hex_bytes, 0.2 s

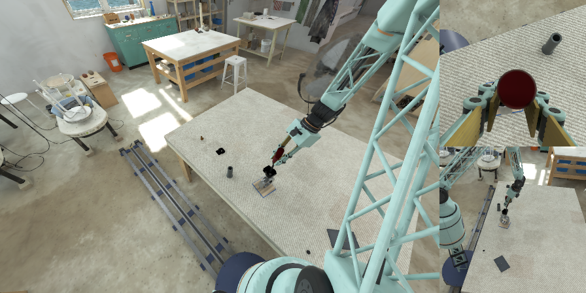R 321 708 500, -38 92 -10, -25 1 97, 34. Base. Head 12 50. Camera 1014, 0 77 64, 100 0 0

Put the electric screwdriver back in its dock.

82F80179D800800800E30800800800800800
